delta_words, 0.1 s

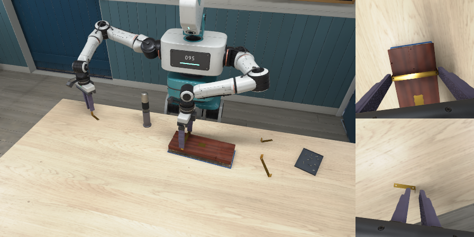R -497 882 1208, 0 100 0, -72 1 70, 22. L 42 869 945, 0 100 0, 34 0 94, 116. Base. Camera 938, 0 62 78, 100 0 0

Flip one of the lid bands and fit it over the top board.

R right 0 tipaway 0 L down 2 tipaway 0 close 10
